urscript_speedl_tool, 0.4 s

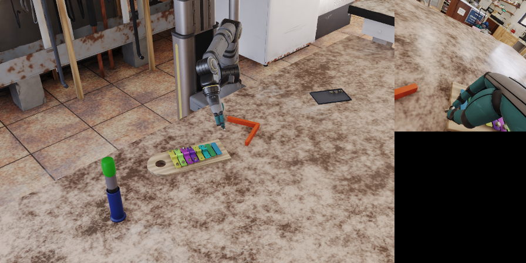R 66 892 1298, 24 97 -2, -4 -1 -100, 0, tips 14 31 105, 14 48 105, 5 37 60. Base. Camera 967, -2 58 82, 100 3 0

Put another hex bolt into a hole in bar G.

speedl(in_tool([-0.124, 0.088, -0.017, -0.09, 0.00, 0.34]), a=5)
rq_move(255)
set_thumb([0.000, 0.000, 0.000])
set_index([0.000, 0.000, 0.000])
set_middle([0.000, 0.000, 0.000])
set_base([0.000, 0.000, 0.000])
